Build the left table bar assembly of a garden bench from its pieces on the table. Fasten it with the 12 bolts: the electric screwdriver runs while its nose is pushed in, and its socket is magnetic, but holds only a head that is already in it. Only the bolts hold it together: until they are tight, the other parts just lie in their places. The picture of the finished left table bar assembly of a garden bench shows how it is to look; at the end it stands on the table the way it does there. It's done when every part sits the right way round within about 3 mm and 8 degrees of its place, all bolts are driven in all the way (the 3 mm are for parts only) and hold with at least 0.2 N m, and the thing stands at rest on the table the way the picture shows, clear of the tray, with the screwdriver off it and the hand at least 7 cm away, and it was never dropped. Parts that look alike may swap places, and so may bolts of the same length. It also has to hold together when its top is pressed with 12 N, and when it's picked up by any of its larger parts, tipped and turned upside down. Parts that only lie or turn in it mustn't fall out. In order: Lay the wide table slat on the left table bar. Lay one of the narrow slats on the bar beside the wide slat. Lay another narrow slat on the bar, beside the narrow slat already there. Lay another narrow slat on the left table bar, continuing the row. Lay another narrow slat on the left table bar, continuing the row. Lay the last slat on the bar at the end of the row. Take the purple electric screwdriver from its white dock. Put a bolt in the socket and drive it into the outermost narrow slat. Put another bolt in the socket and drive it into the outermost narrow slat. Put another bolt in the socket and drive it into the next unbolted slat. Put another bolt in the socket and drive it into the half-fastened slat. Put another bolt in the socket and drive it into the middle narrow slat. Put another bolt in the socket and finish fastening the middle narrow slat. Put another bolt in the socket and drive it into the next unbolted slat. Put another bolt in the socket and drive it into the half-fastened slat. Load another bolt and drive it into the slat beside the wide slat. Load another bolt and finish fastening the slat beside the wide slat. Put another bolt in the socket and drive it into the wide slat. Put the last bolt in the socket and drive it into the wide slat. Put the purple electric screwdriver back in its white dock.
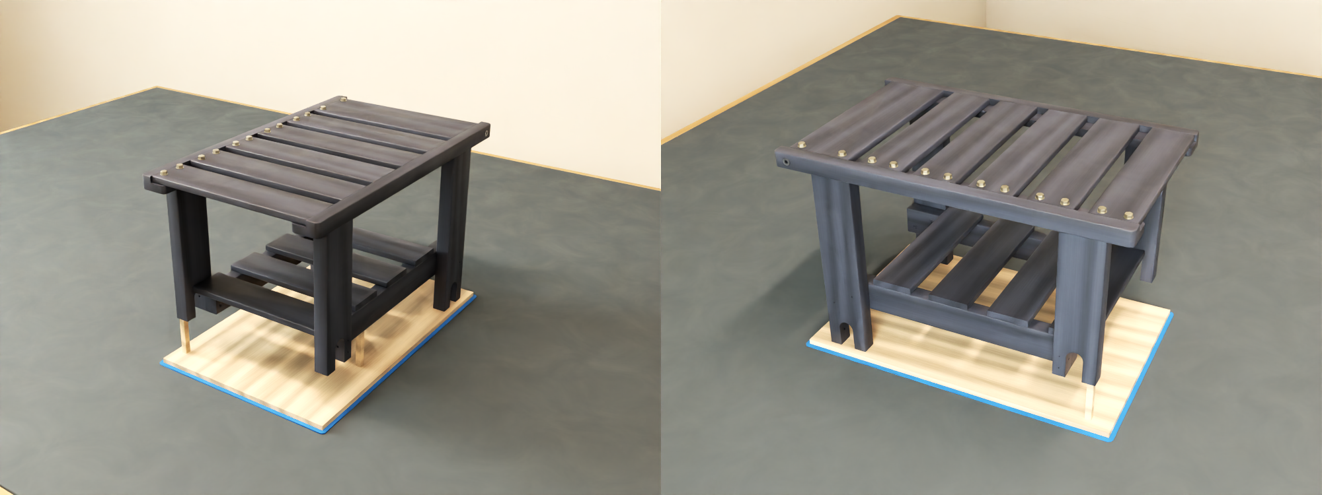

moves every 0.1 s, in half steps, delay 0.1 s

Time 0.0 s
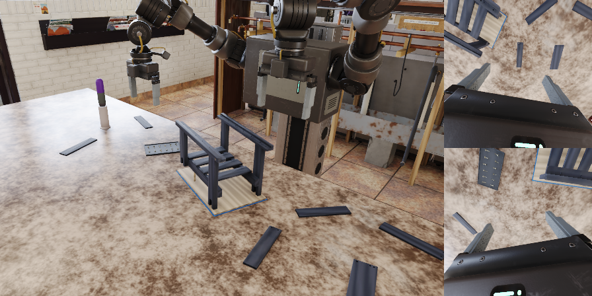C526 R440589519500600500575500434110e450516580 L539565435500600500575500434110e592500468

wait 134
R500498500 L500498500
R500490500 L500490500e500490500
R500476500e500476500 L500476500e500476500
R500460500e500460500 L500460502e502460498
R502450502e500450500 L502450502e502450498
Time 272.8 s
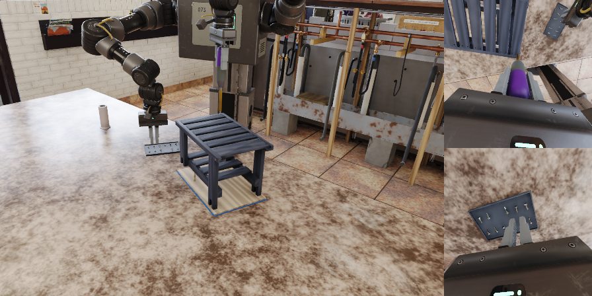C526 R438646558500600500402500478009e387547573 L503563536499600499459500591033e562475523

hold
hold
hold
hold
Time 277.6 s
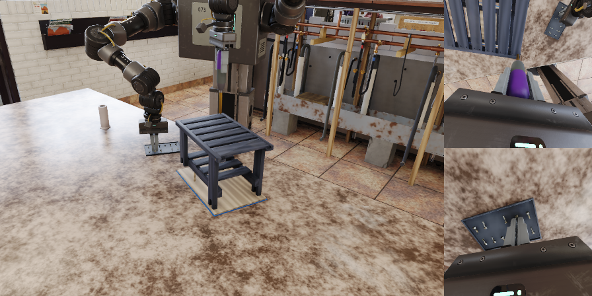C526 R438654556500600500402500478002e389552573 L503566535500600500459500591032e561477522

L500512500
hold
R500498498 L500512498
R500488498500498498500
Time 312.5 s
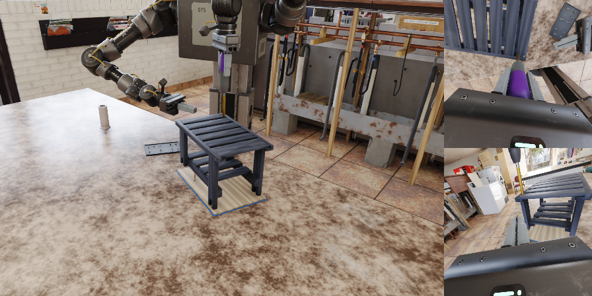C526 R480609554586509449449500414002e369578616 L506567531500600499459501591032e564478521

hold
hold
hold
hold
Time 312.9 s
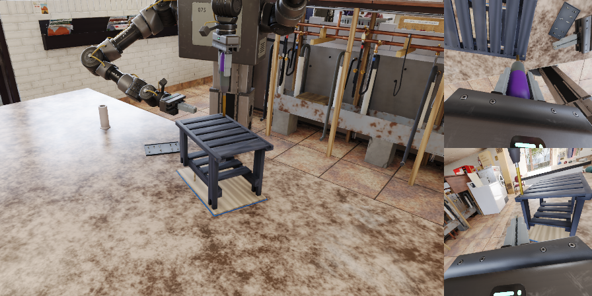C526 R480609554586509449449500414002e369578616 L506567531500600499459500591032e564478521

L498506502
hold
hold
L500496502
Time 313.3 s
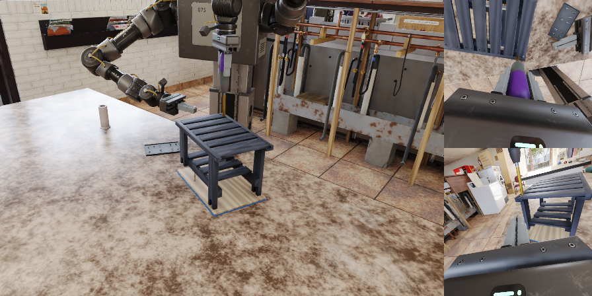C526 R480609554586509449449500414002e369578616 L506567531499600499459501591032e564478521

L500486502e504488508
L500486502
L500494500
L500506500
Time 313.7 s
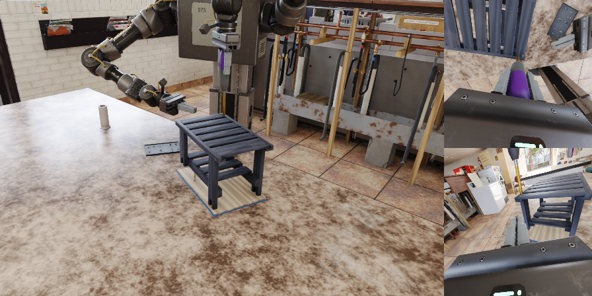C526 R480609553586509449449500414002e369578616 L506566531499600500459500591032e565477522

L500518500
L500516500
L502510498
hold
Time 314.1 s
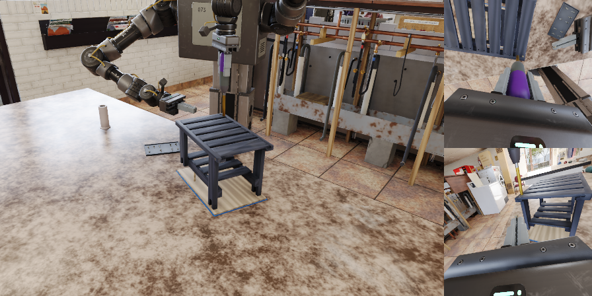C526 R480609554586509449449500414002e369578616 L506568531500600500459500591032e564478521

L500506500
hold
hold
hold
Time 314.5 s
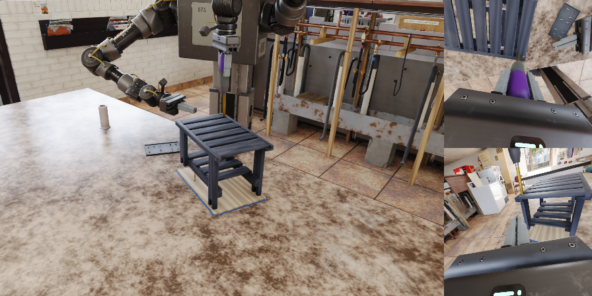C526 R480609554586509449449500414002e369578616 L506568531499600499459500591032e564478521

hold
hold
hold
hold
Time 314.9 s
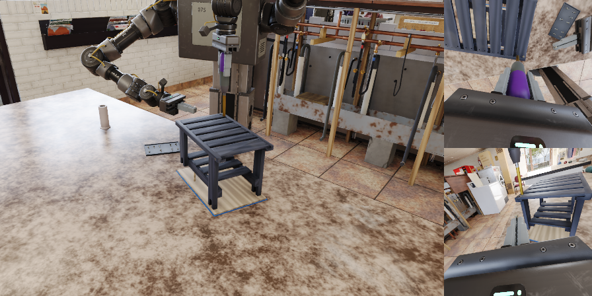C526 R480609554586509449449500414002e369578616 L506568531499600499459501591032e564478521

hold
hold
hold
hold
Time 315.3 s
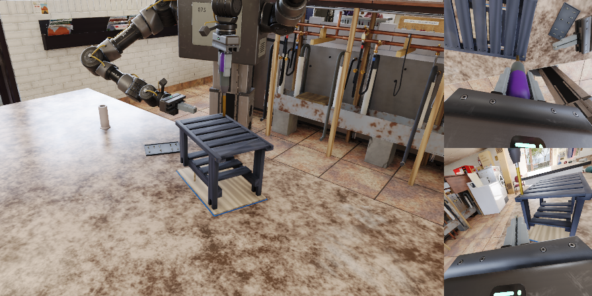C526 R480609554586509449449500414002e369578616 L506568531499600499459501591032e564478521

hold
hold
hold
hold
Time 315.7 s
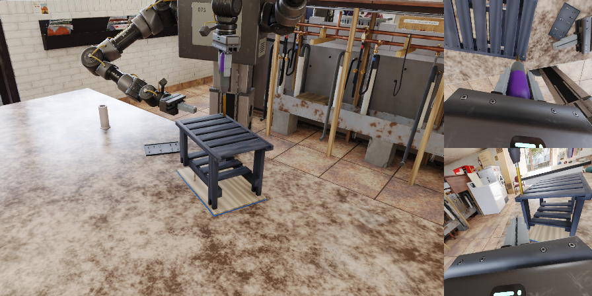C526 R480609554586509449449500414002e369578616 L506568531499600499459500591032e564478521

hold
hold
hold
hold
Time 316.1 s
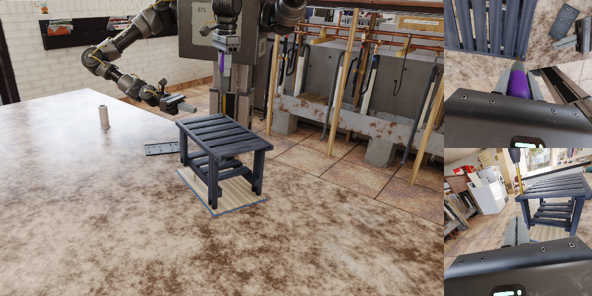C526 R480609554586509449449500414002e369578616 L506568531499600499459500591032e564478521

hold
hold
hold
hold
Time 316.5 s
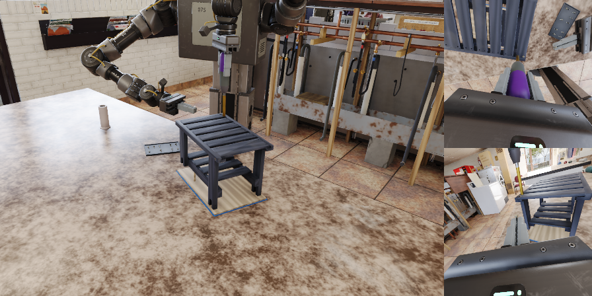C526 R480609554586509449449500414002e369578616 L506568531499600499459501591032e564478521

hold
hold
hold
L500510502
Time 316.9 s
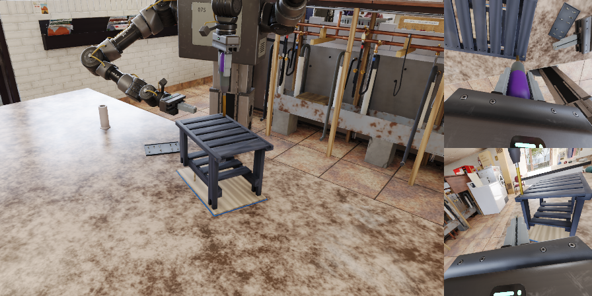C526 R480609554586509449449500414002e369578616 L506568531499600499459500591032e564478521

L500508502
hold
L500508502
L500506502
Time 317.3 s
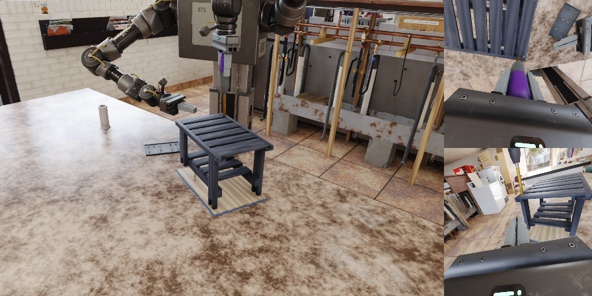C526 R480609554586509449449500414002e369578616 L506568531499600499459501591032e564478521

L502506500
hold
L502508500
L500506502
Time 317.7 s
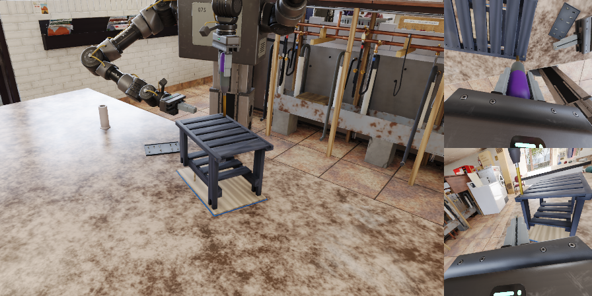C526 R480609554586509449449500414002e369578616 L506568531499600499459501591032e564478521

L500506502
hold
hold
hold
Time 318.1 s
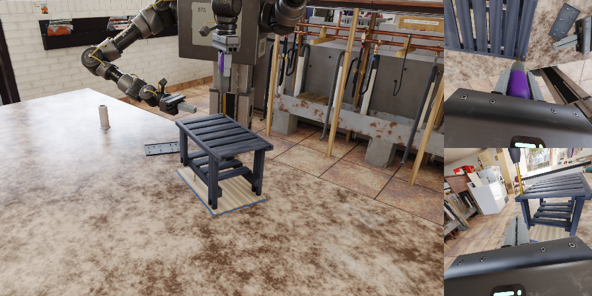C526 R480609554586509449449500414002e369578616 L506568531499600499459500591032e564478521

hold
hold
hold
hold
